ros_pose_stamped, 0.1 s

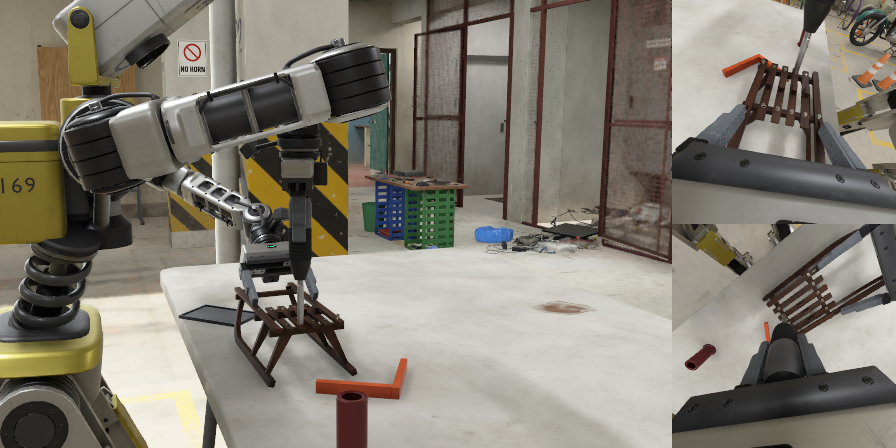R 340 -26 246, 0 0 -100, 34 94 0, 37. L 347 104 107, 3 -85 -52, -100 -3 0, 103. Base. Camera 22 -1134 447, 32 93 -16, 95 -32 0
right_pose: {position: {x: 0.3401, y: -0.0260, z: 0.2457}, orientation: {x: -0.175, y: -0.985, z: -0.001, w: 0.002}}
right_gripper: {position: 0.0371}
left_pose: {position: {x: 0.3468, y: 0.1042, z: 0.1068}, orientation: {x: 0.626, y: -0.607, z: 0.353, w: 0.340}}
left_gripper: {position: 0.1029}
base: {forward: 0.0000, left: 0.0000, turn_left: 0.000}

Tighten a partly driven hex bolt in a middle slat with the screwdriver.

right_pose: {position: {x: 0.3401, y: -0.0260, z: 0.2417}, orientation: {x: -0.175, y: -0.985, z: -0.001, w: 0.001}}
right_gripper: {position: 0.0272}
left_pose: {position: {x: 0.3466, y: 0.1051, z: 0.1021}, orientation: {x: 0.628, y: -0.609, z: 0.349, w: 0.337}}
